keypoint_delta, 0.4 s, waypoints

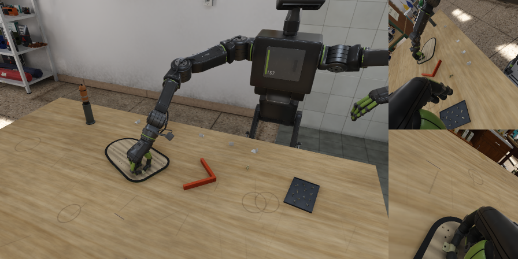R -211 722 814, 0 100 -5, -71 -3 -70, 2, tips 18 34 106, 19 56 108, 6 44 65, -10 42 58, -22 41 53. L 594 446 771, 0 100 0, 93 0 -37, 96, tips 15 12 123, 21 -106 124, 4 -106 125, -13 -107 122, -28 -104 102. Base. Camera 728, 0 54 84, 100 0 0

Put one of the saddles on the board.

R500500500503500503497500497t500498501i500502500r500500501l500500500 L500500500t500500500i500500500m500500500 B500500500
